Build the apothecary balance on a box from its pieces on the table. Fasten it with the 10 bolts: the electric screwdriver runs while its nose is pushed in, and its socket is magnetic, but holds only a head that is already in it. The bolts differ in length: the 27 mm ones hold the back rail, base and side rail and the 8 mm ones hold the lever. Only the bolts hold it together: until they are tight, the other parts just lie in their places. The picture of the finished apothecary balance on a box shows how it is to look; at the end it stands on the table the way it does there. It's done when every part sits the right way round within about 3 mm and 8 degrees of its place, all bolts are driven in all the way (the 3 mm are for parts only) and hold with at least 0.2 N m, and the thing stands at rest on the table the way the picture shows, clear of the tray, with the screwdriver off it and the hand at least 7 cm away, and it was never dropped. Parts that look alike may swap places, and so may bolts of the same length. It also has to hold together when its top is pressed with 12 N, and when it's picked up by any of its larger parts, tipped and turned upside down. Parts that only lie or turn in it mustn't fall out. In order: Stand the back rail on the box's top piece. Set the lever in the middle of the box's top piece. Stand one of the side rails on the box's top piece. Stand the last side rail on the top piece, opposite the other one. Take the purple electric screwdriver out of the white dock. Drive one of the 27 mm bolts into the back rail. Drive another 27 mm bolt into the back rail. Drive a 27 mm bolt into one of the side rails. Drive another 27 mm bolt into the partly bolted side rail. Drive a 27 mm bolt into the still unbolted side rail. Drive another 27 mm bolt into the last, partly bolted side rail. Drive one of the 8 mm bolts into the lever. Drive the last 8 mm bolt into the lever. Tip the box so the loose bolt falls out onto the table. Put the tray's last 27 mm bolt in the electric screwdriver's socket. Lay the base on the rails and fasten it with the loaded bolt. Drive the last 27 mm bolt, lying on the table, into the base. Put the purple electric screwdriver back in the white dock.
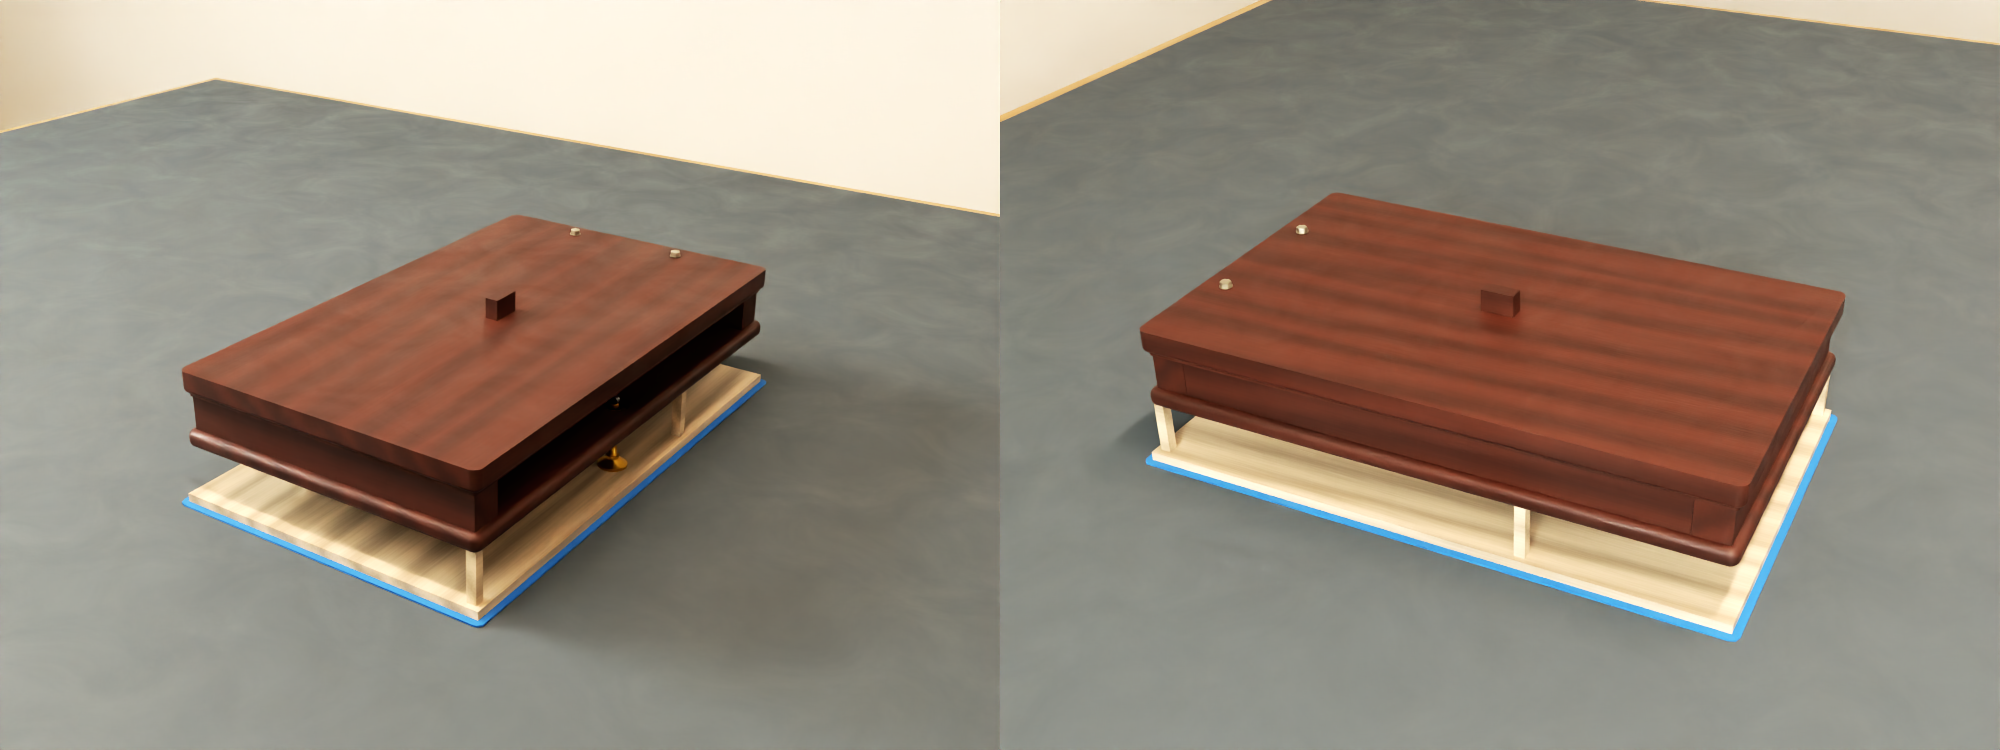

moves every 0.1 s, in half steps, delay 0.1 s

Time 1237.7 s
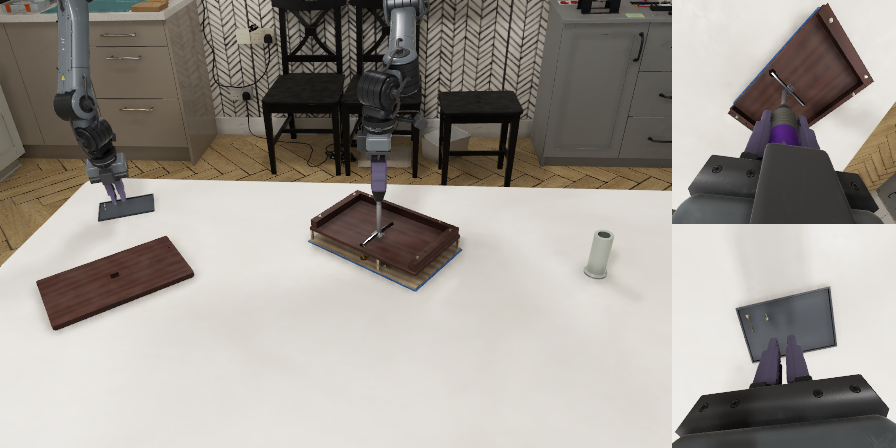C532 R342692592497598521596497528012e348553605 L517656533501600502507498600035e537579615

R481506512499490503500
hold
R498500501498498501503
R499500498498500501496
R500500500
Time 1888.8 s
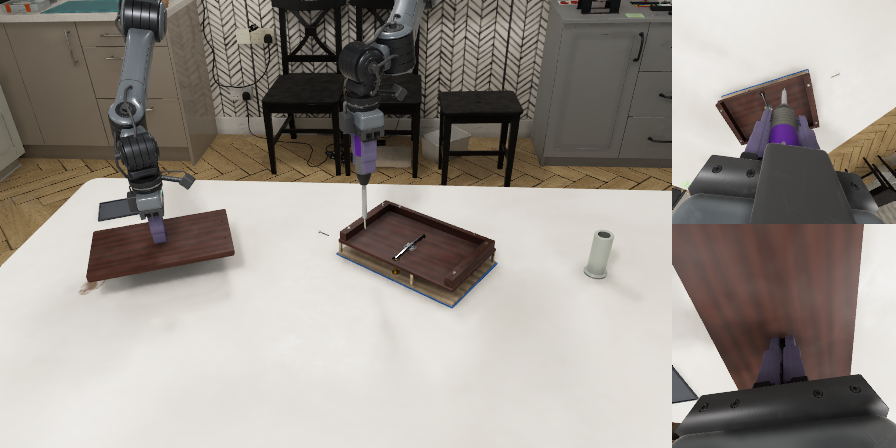C532 R395680524501600499524499403007e386576597 L509638521500600502461498592035e542566599

R573482521500520500500
R574482525500522500500
R573482527502522499500
R567482523502520499500
R566484520500520500500
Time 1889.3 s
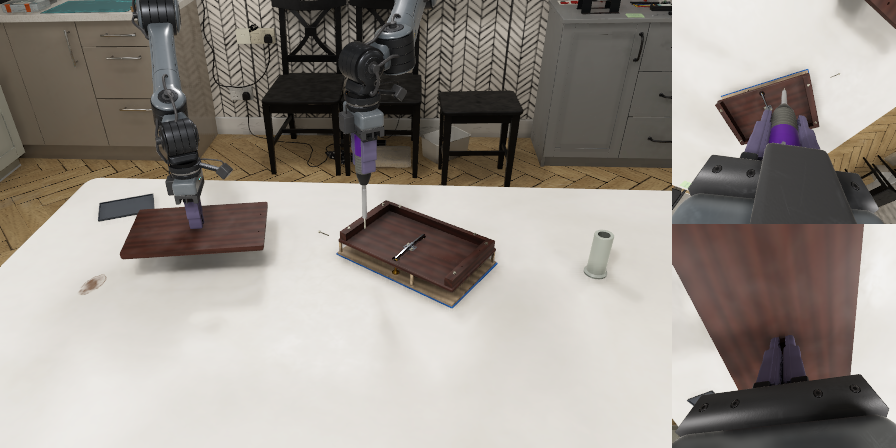C532 R415675531500600499503499400007e392575605 L509639521500600502461498592035e542566599

R569488523500520500500
R570488524499520498500e511500506
R570484524499522498500
R570484524500520500500
R575486522502520499500
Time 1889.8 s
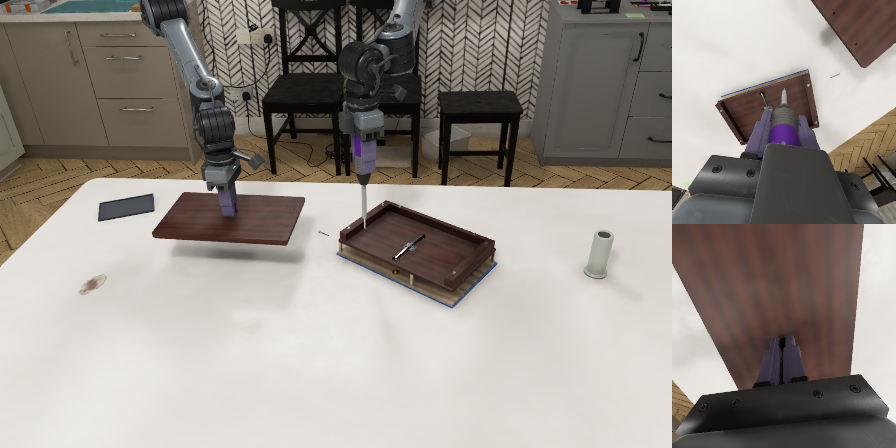C532 R434672537500600499482499402007e396575608 L508639521500600502461498592035e542566599

R569486518502518499500
R559488518500516500500
R543492516500512500500
R530492510499508498500
R518492502
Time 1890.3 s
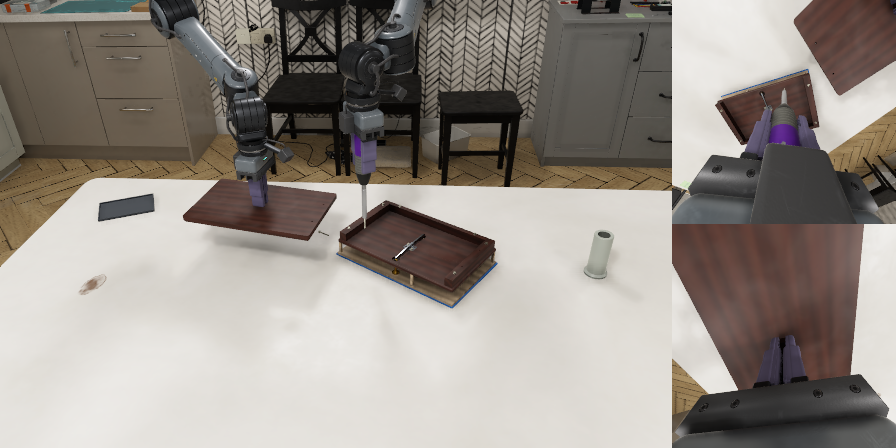C532 R450670542500600499467499406007e401576606 L508639521500600502461498592035e542566599

hold
hold
hold
hold
hold
R500498500500502500500
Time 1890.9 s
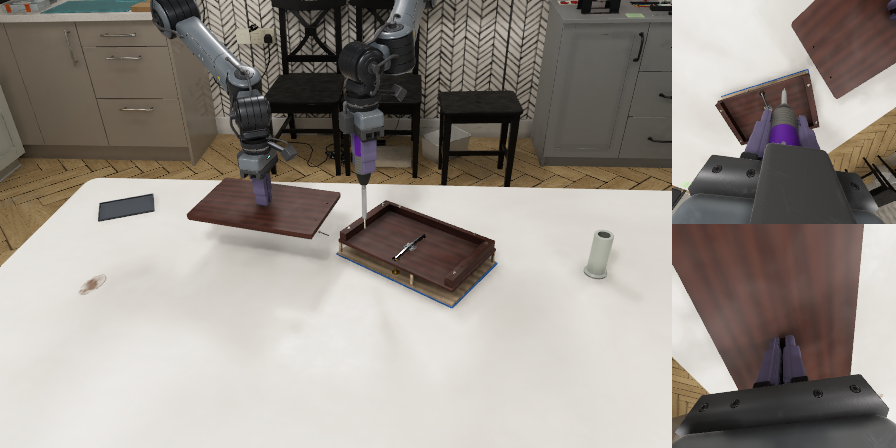C532 R451669542500600499466499406007e402576606 L508638521500600502461498592035e542566599

Re494502496
hold
hold
hold
hold
hold
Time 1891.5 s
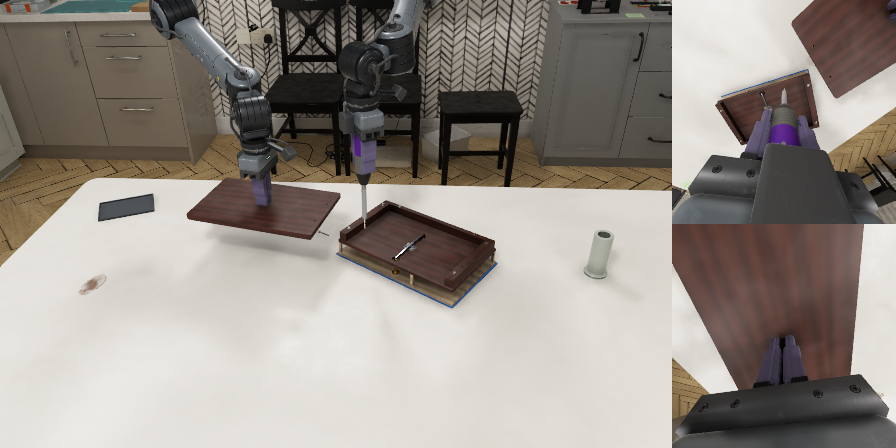C532 R451669542500600499466499406007e401576606 L508638521500600502461498592035e542566599

hold
hold
hold
hold
hold
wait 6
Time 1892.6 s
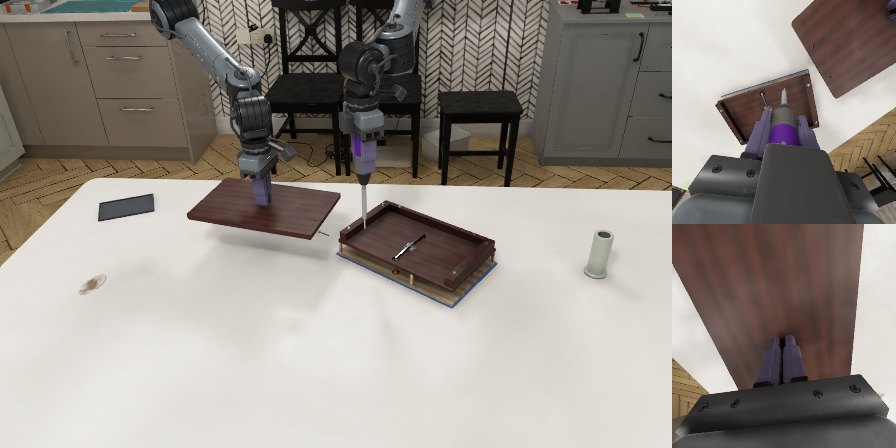C532 R451669542500600499466499406007e401576606 L508638521500600502461498592035e542566599

hold
hold
hold
hold
hold
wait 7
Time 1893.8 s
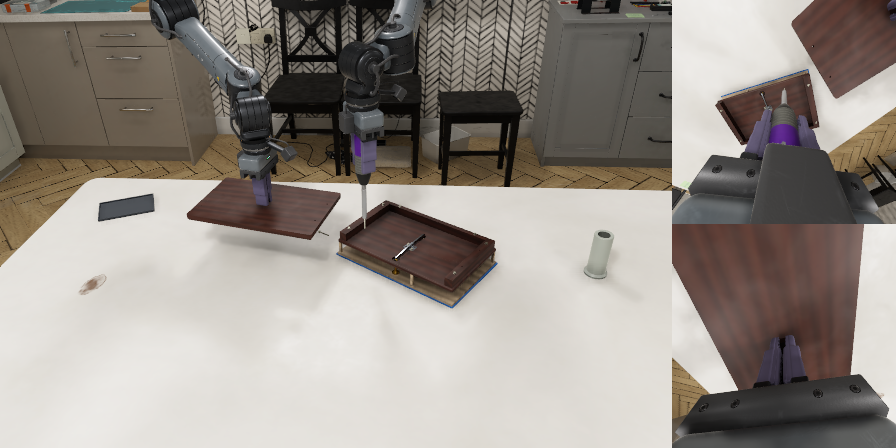C532 R451669542500600499466499406007e401576606 L508638521500600502461498592035e542566599

hold
B500503499
B499506497
B499506497
hold
hold
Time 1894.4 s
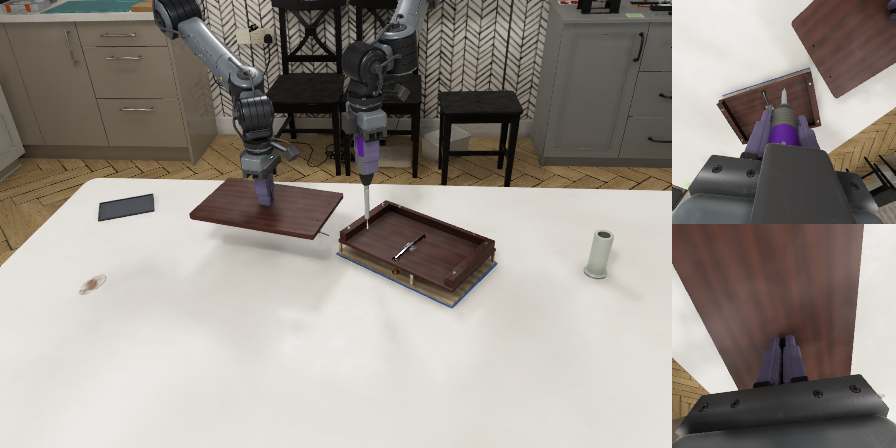C532 R453669542500600499465499406007e403576606 L510638521500600502462498592035e544566598

B500501499
hold
B499502499
B499503498
B499504498
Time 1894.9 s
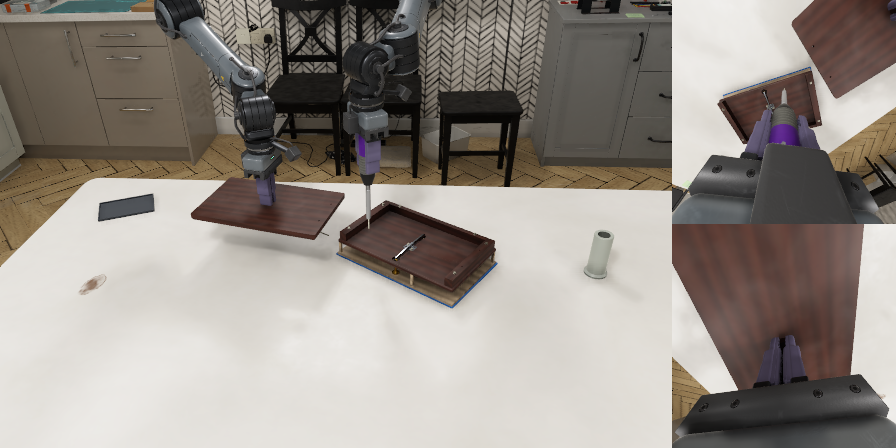C532 R453669542500600499465499406007e404576606 L511638521500600502462498593035e545566598

B500505498
B500505498
B499505497
B499506497
B499507497
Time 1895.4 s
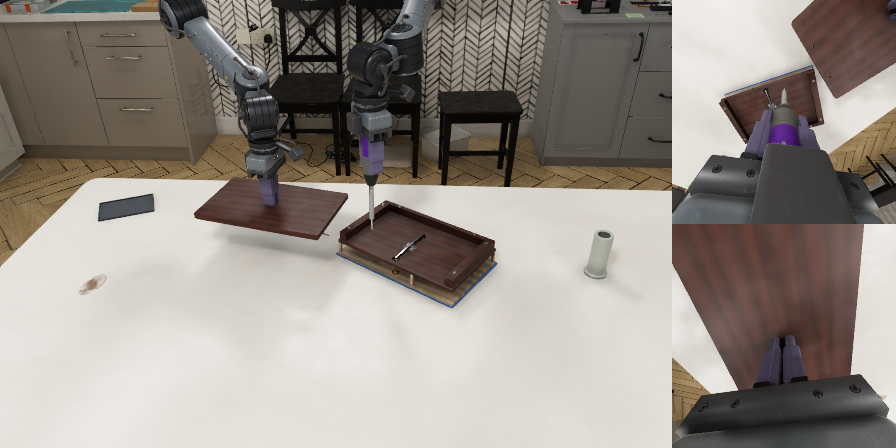C532 R455669542500600499464499407007e407576607 L513638520500600502463498593035e547566597

B499507496
B499507496
B499507496
B498508496
B498509496
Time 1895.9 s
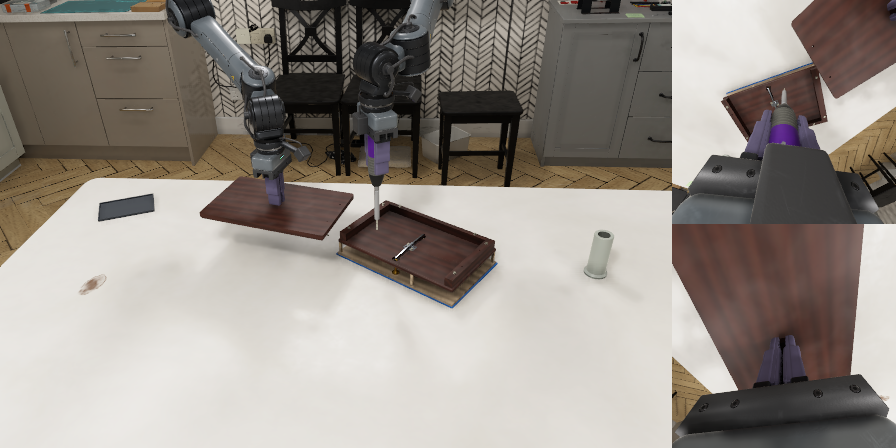C532 R459669542500600499463499407007e411576607 L516639519500600502464498593035e552566596

B499509495
B499509495
B499510495
B498510495
B498510495
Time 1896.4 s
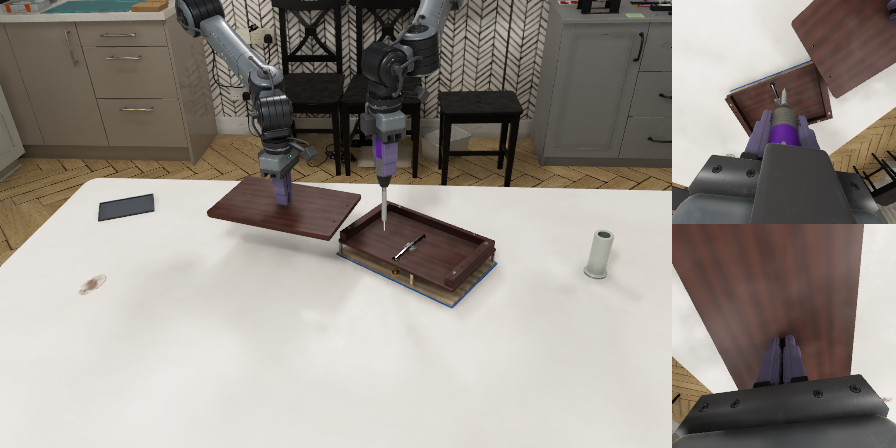C532 R463669542500600499461499408007e417576608 L520639518500600502466498594035e557566594

B498510495
B499510495
B499510494
B498511494
B498511495
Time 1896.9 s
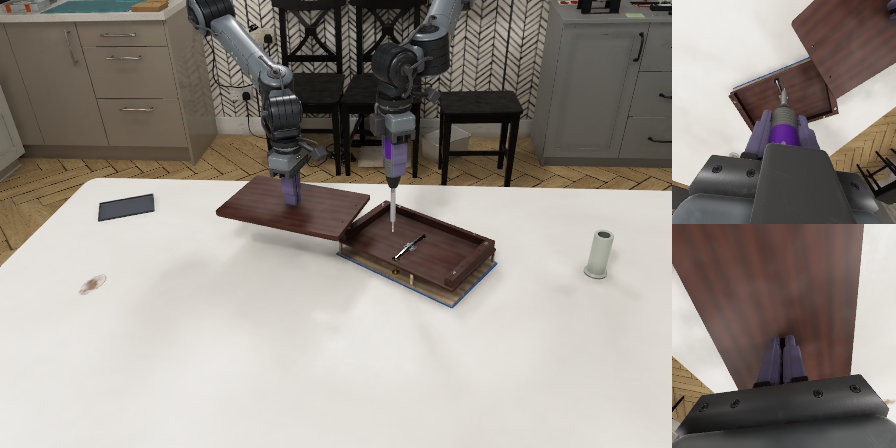C532 R468669542500600499459499409007e423576608 L524638517500600502468498595035e563566592

B498511495
B498511494
B499510494
B499510495
B498510495
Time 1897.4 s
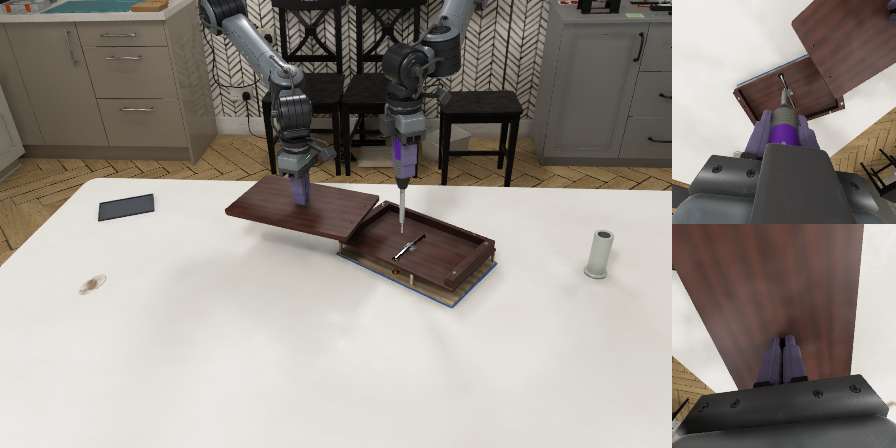C532 R474669541500600499457499410007e430576609 L529639515500600502470498595035e569566589

B498510495
B499510495
B499510495
B498510495
B498509495
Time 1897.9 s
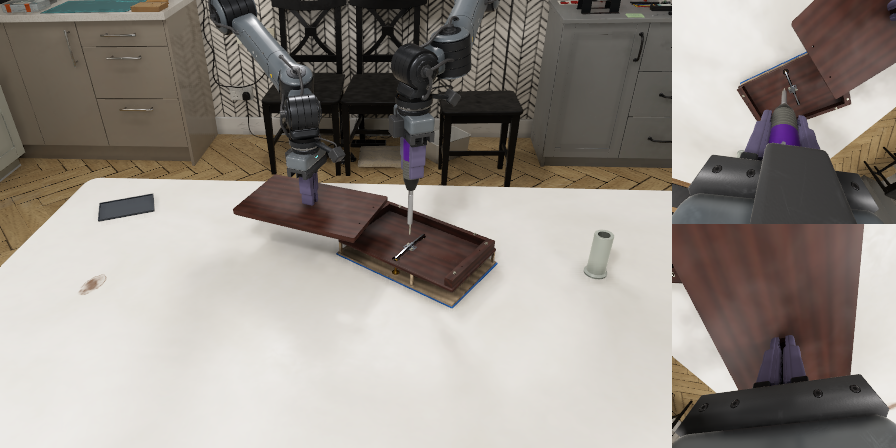C532 R478669541500600499455499411007e436576609 L533638513500600502472498596035e575566587

B499509495
B499508496
B499508496
B499508496
B499507496
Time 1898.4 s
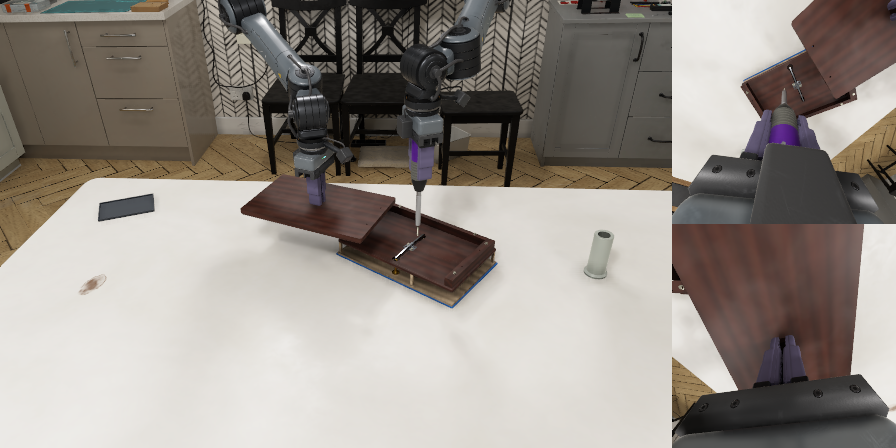C532 R482669540500600499454499411007e441576610 L537638512500600502474498596035e580566585

B499507497
B499506497
B499506497
B499505497
B499505498
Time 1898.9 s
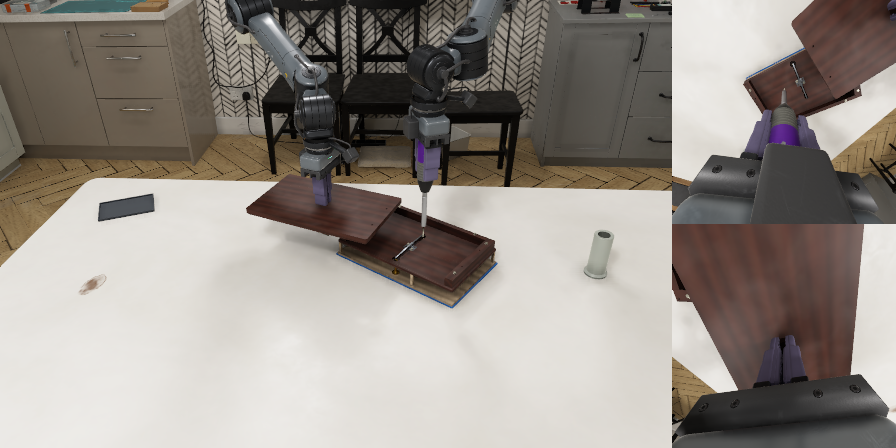C532 R486669540500600499453499412007e445576610 L540638511500600502475498597035e584566583

B499504498
B499503498
B500503498
B500503499
hold
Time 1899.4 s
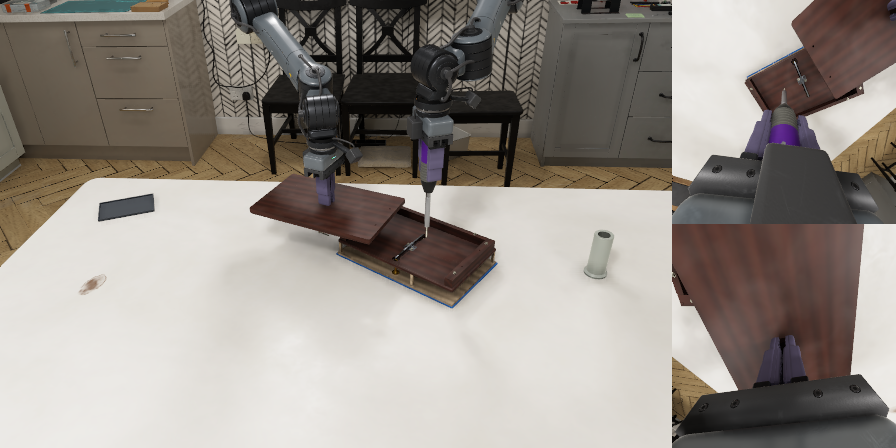C532 R487669540500600499452499412007e448576610 L541639510500600502476498597035e586566582

hold
B500501499
B499503498
B499505497
B499505497
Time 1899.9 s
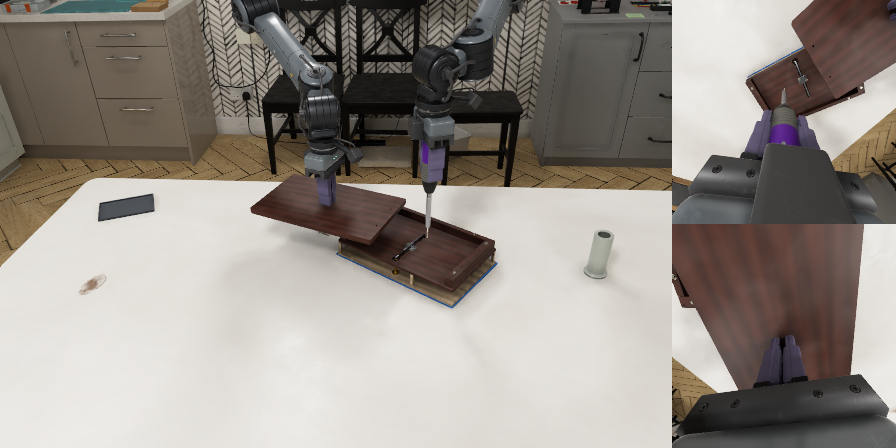C532 R488669539500600499452499413007e449576610 L542638510500600502476498597035e587566581

hold
hold
B500501500
B500502499
B500503499
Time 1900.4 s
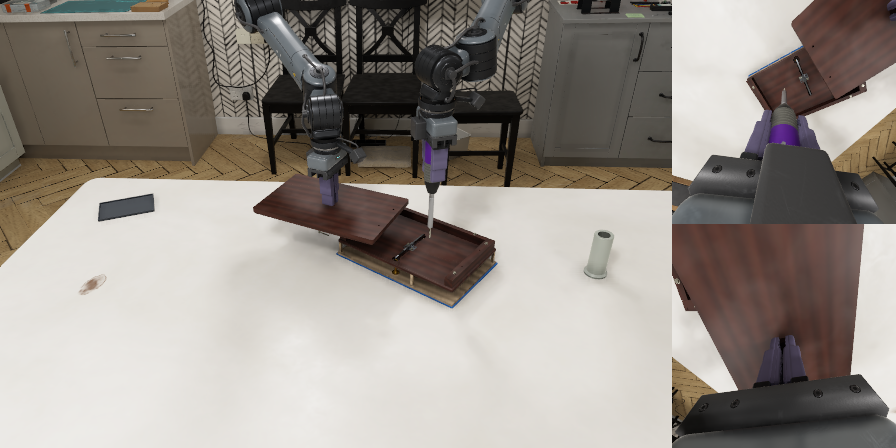C532 R489669539500600499451499413007e451576610 L543639510500600502477498597035e589566581

B500503499
L500498500 B499503498
B499504497
B499505497
B499506498
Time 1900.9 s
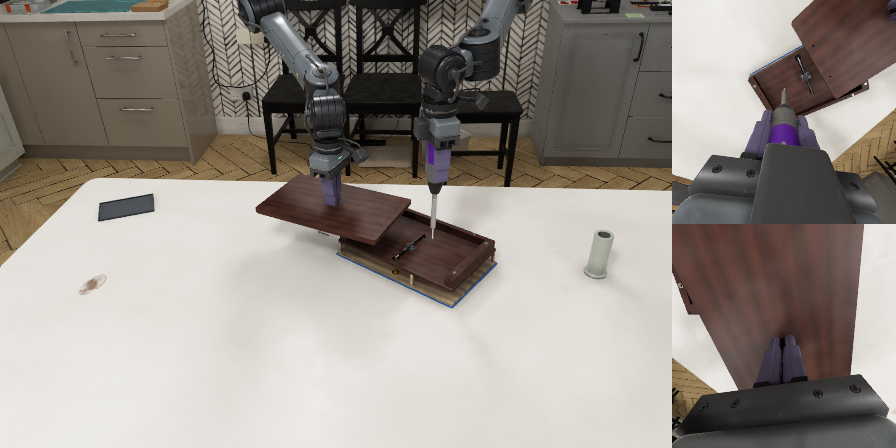C532 R491669539500600499450499413007e453576610 L544639509500600502477498597035e590566580

B499506498
B499506497
B499507496
B499507496
B499508496
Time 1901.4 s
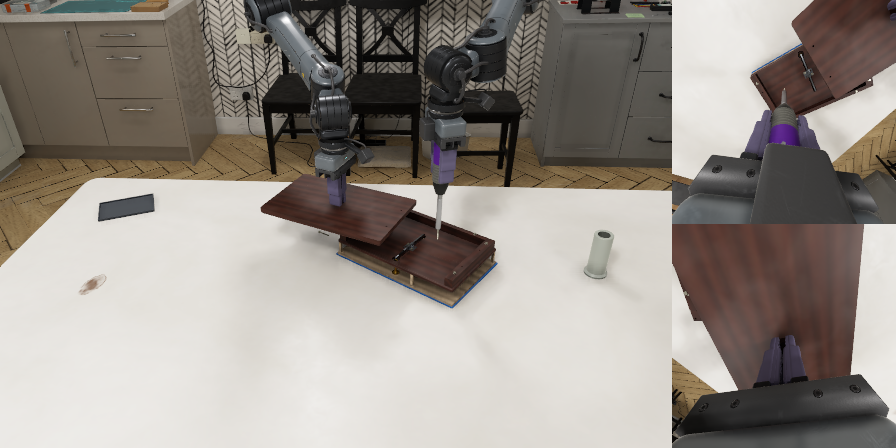C532 R494669539500600499450499414007e457576610 L547638508500600502478498598035e594566578

B499508496
B499508496
B498509495
B498510495
B499510495
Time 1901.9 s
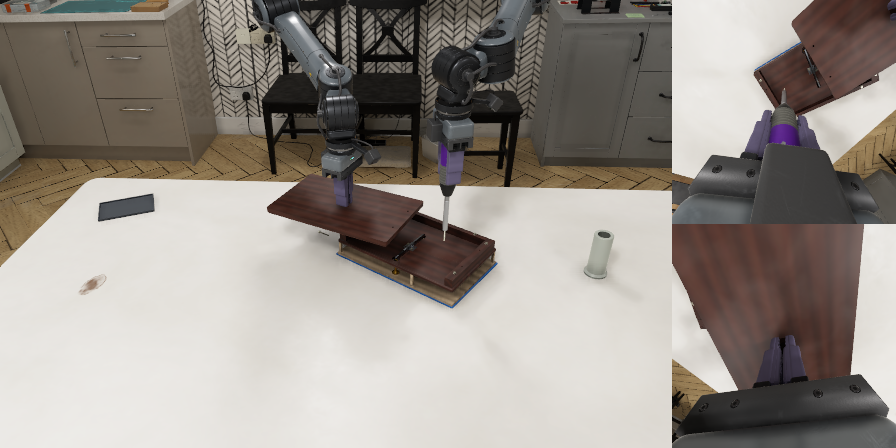C532 R498669538500600499448499415007e462576610 L550638506500600502480498598035e598566576

B499510495
B498510495
B498510495
B499510495
B499510494
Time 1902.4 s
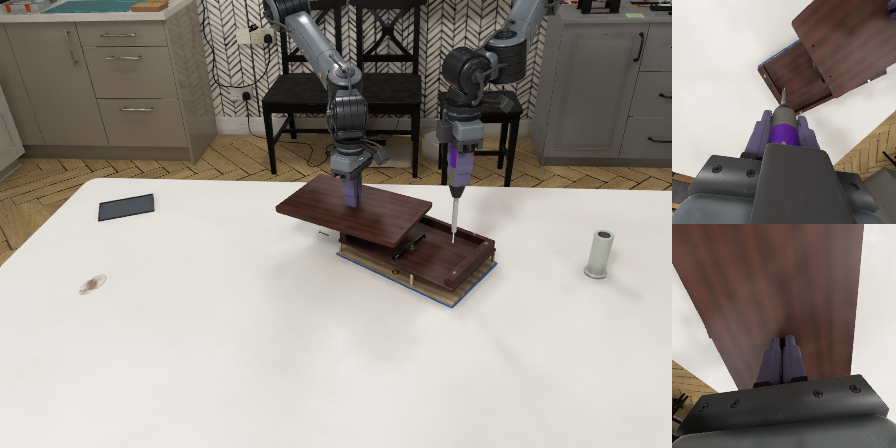C532 R503669537500600499446499416007e468576609 L555638504500600502482498598035e604566573

B498510494
B498511495
B498511495
B498511494
B499510494
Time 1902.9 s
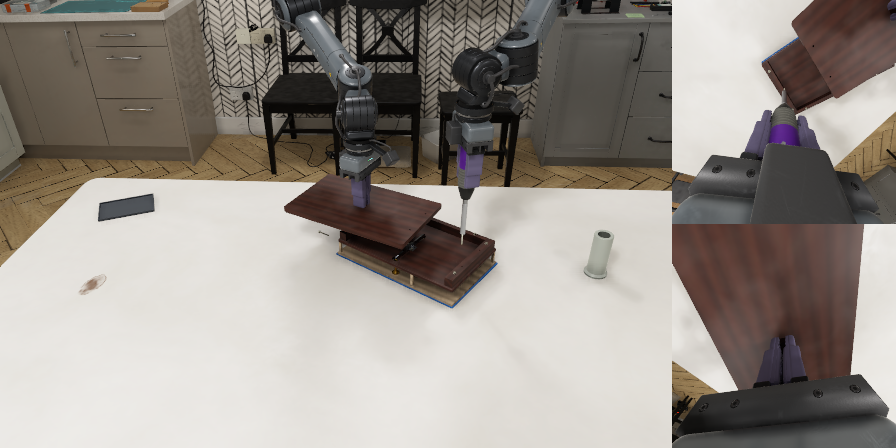C532 R508669536500600499445499417007e474576609 L559638502500600502484498599035e610566570

B499510495
B498510495
B498511495
B499510495
B499510495
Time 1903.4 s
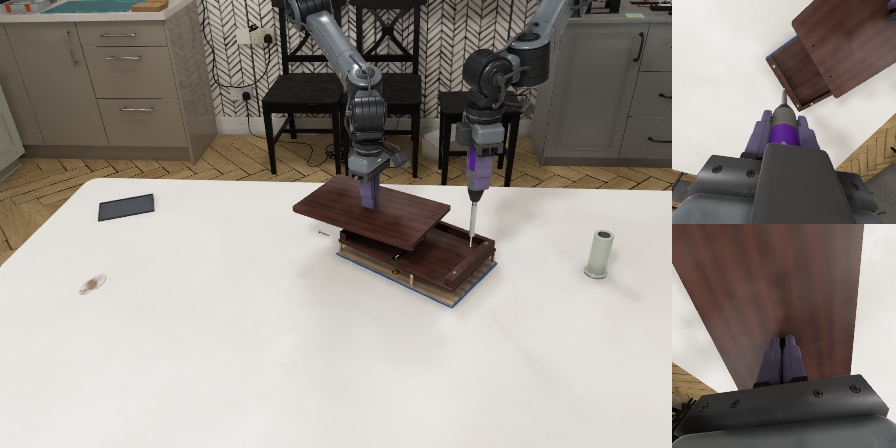C532 R513669535500600499443499418007e481576609 L563639500500600502486498599035e615566566

B498509495
B498509495
B499509495
B499509496
B499508496
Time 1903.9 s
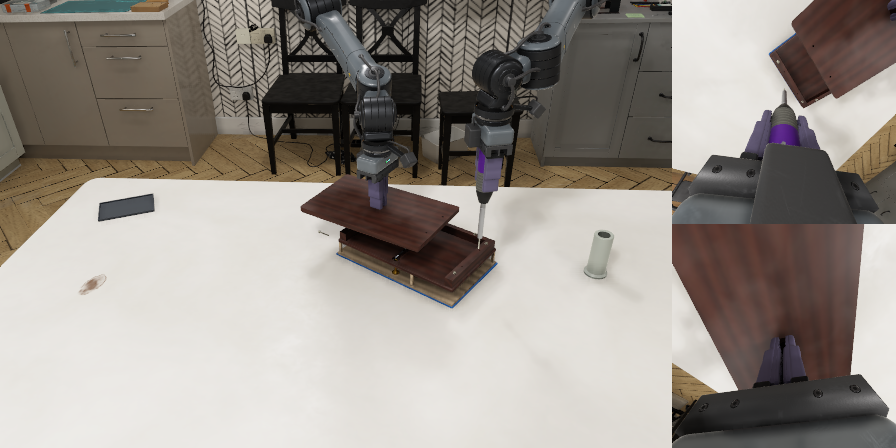C532 R517669533500600499441499419007e487576608 L567639498500600502488498599035e620566563

B499508496
B499507496
B499507497
B499506497
B499506497
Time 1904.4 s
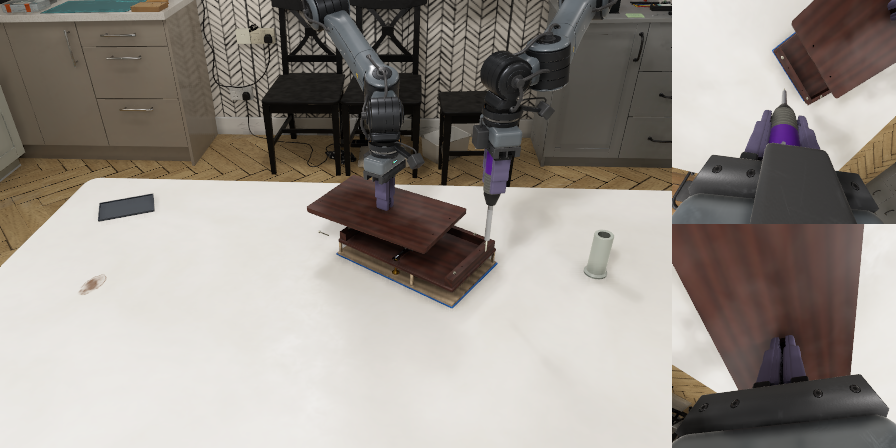C532 R521669532500600499440499420007e491576607 L570638496500600502489498599035e624566561

B499505497
B499505497
B499504498
B499503498
B500503498
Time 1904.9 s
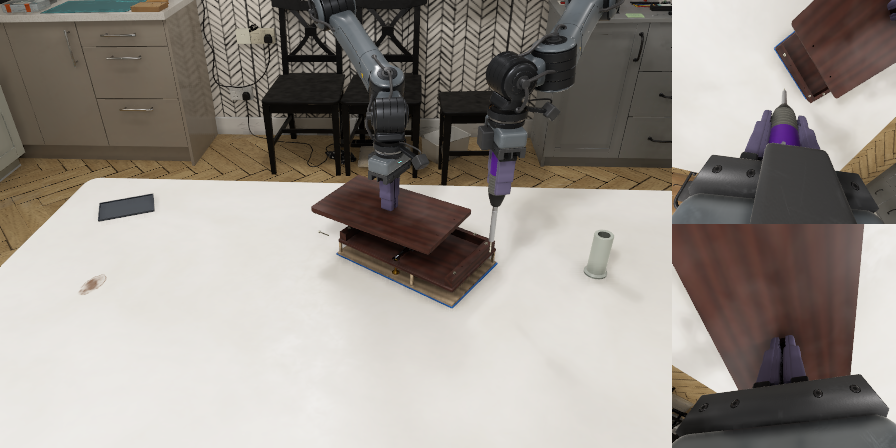C532 R523669531500600499439499421007e494576607 L572638494500600502490498600035e627566559

B500503499
hold
B500501500
hold
B499506496
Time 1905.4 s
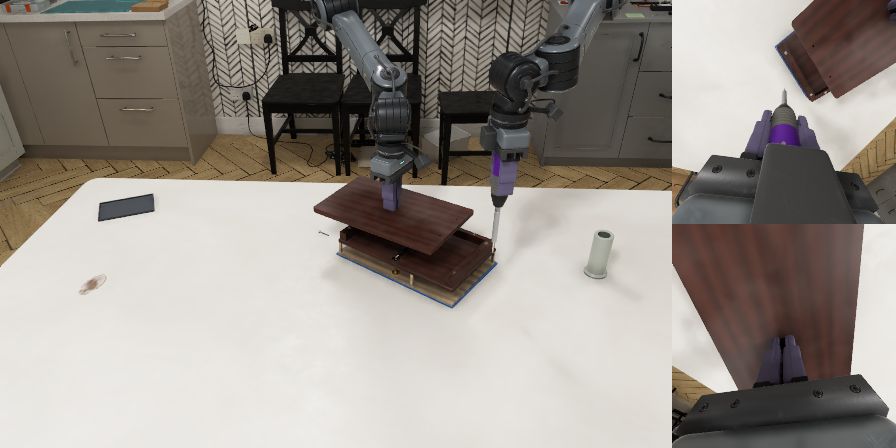C532 R524669531500600499439499421007e496576607 L573638494500600502491498600035e628566558

B497519490
B495529485
B495530485
B497519491
hold
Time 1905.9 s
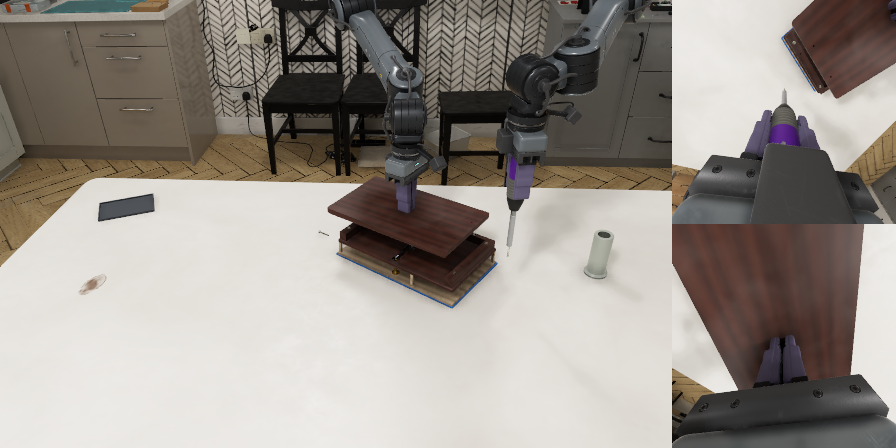C532 R534669528500600498436499423007e507576605 L581638489501600502495498600035e637566551

hold
hold
hold
hold
hold
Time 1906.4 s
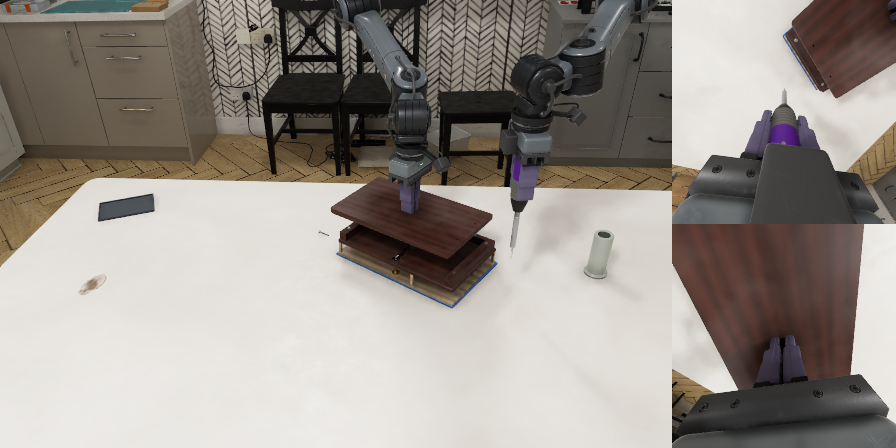C532 R534669528500600499436499423007e509576605 L581638489501600502495498600035e639566550

hold
hold
hold
hold
hold
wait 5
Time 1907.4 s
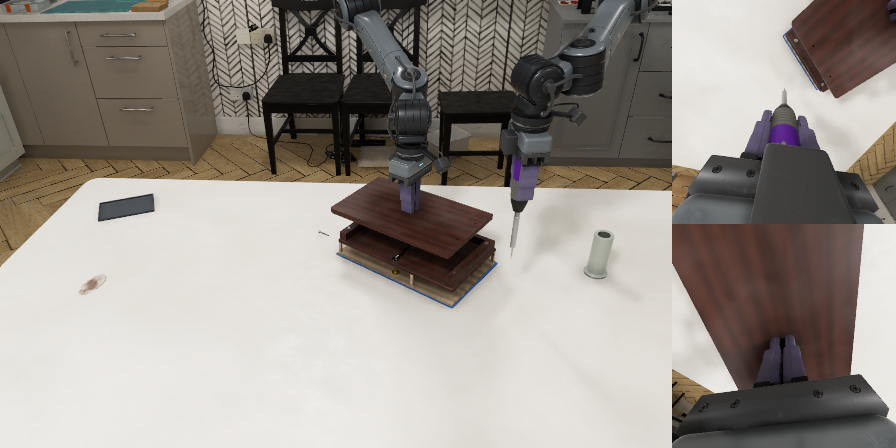C532 R534669528500600499436499423007e509576605 L581638489500600502495498600035e639566550

hold
hold
hold
hold
hold
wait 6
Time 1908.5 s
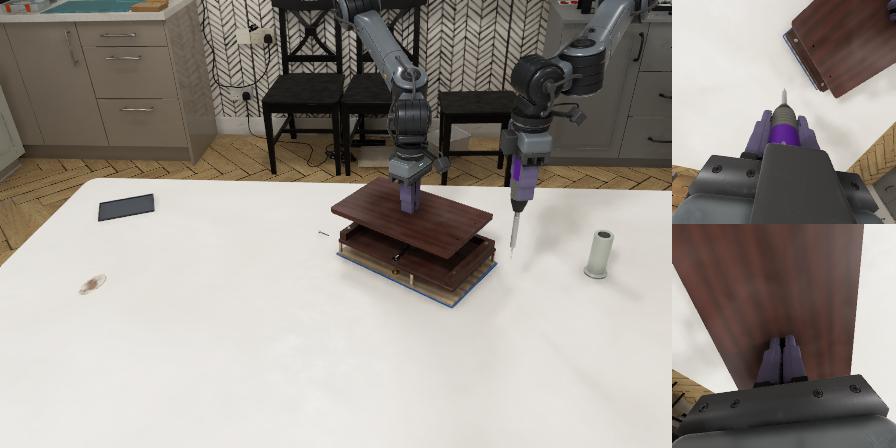C532 R534669528500600499436499423007e509576605 L581638489500600502495498600035e639566550

hold
hold
hold
hold
hold
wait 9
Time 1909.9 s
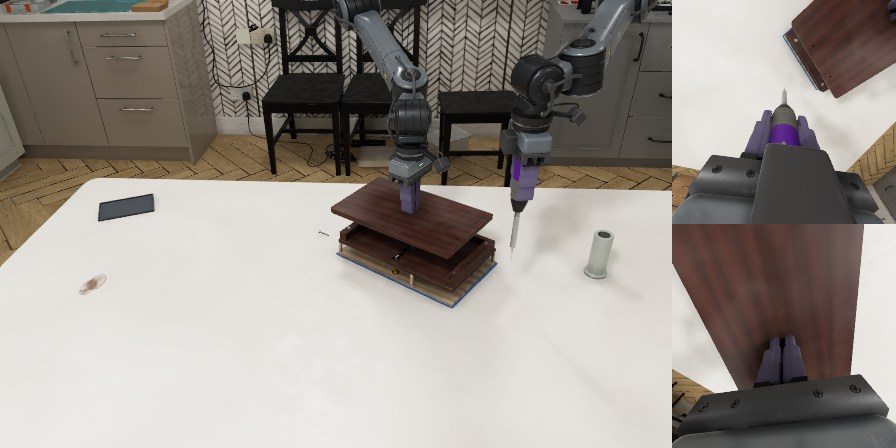C532 R534669528500600499436499423007e509576605 L581638489500600502495498600035e639566550

hold
hold
hold
hold
hold
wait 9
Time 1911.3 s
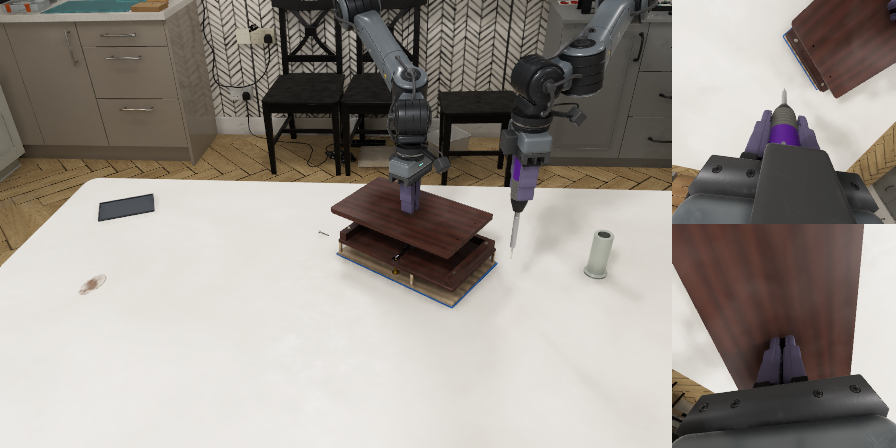C532 R534669528500600499436499423007e509576605 L581638489500600502495498600035e639566550

hold
hold
hold
hold
hold
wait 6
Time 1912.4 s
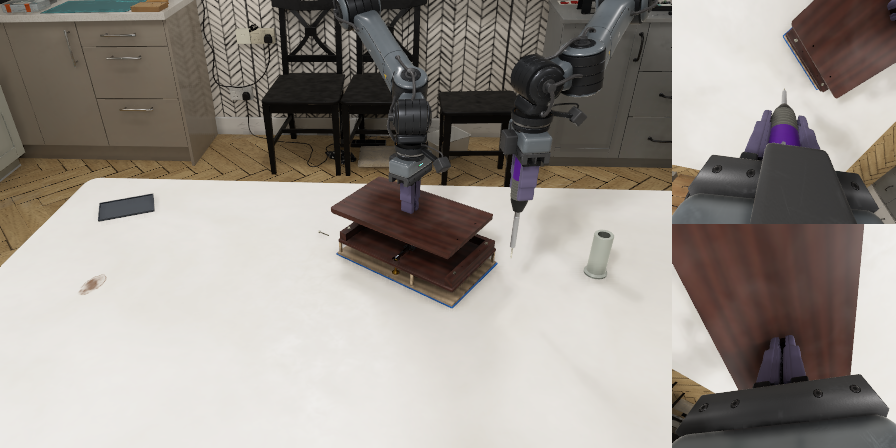C532 R534669528500600499436499423007e509576605 L581638489500600502495498600035e639566550

hold
hold
hold
hold
hold
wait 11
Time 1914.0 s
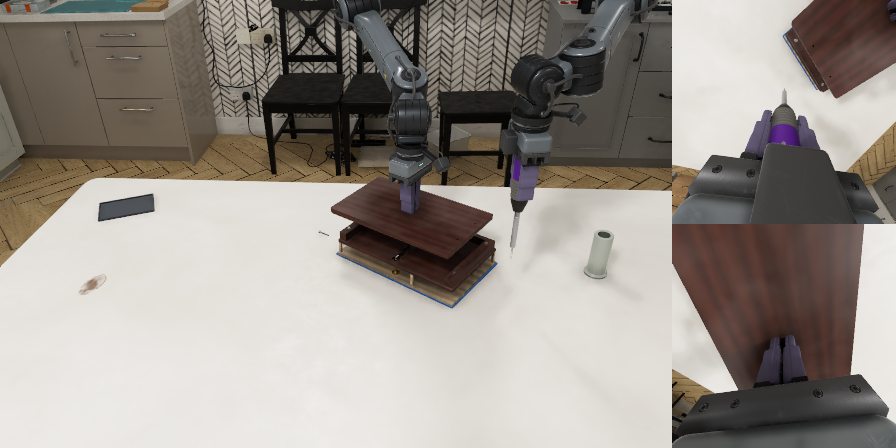C532 R534669528500600499436499423007e509576605 L581638489500600502495498600035e639566550

hold
hold
hold
hold
hold
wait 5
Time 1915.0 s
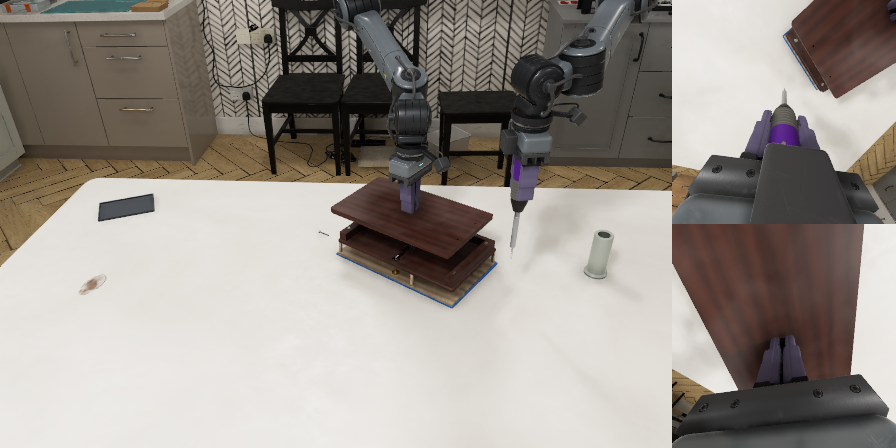C532 R534669528500600499436499423007e509576605 L581638489500600502495498600035e639566550

hold
hold
hold
hold
hold
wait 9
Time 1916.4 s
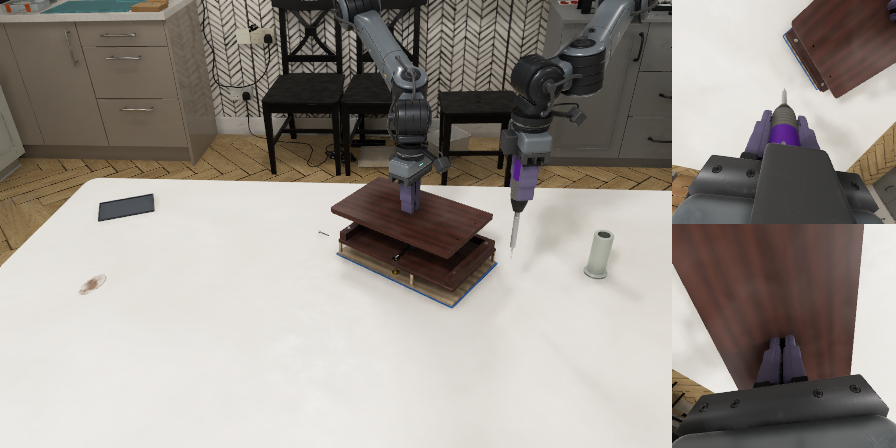C532 R534669528500600499436499423007e509576605 L581638489500600502495498600035e639566550

hold
hold
hold
hold
hold
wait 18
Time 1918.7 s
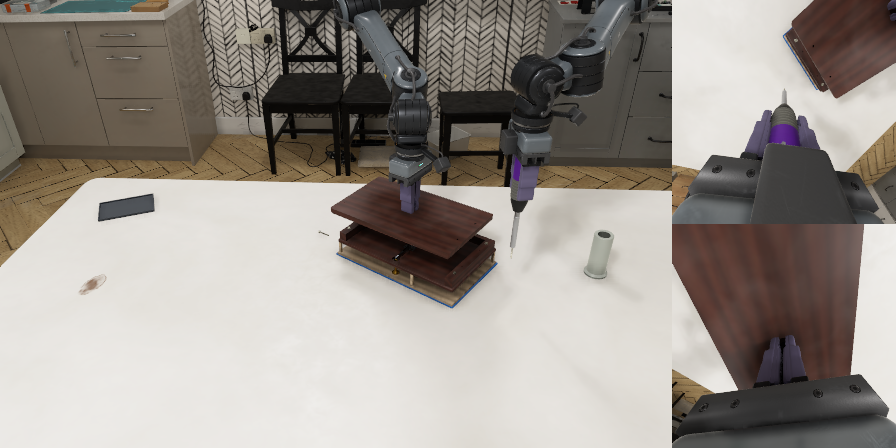C532 R534669528500600499436499423007e509576605 L581638489500600502495498600035e639566550

hold
hold
hold
hold
hold
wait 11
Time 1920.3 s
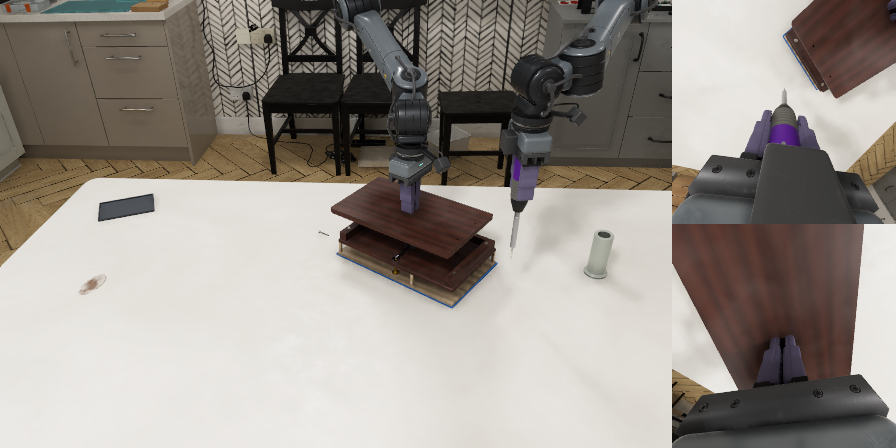C532 R534669528500600499436499423007e509576605 L581638489500600502495498600035e639566550

hold
hold
hold
hold
hold
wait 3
